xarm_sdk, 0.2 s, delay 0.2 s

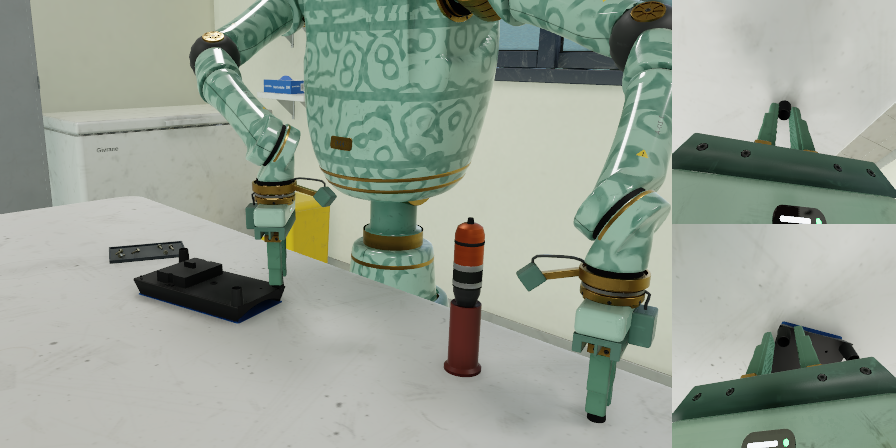R 377 103 51, -2 -1 -100, 72 69 -2, 30. L 318 619 26, 0 0 -100, -96 -26 0, 17. Base. Camera 968 913 395, -64 -72 -25, -75 66 0
right.set_servo_cartesian([376.7, 103.0, 50.7, -178.7, -0.7, 133.6])
right.set_gripper_position(229)
left.set_servo_cartesian([318.5, 619.2, 25.9, 179.8, -0.2, -74.6])
left.set_gripper_position(129)
base.move(0.0, 0.0, 0.0)

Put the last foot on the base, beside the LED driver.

right.set_servo_cartesian([377.2, 103.2, 57.5, -178.6, -1.2, 133.6])
right.set_gripper_position(260)
left.set_servo_cartesian([318.2, 618.7, 32.3, 179.9, -0.2, -74.7])
left.set_gripper_position(0)
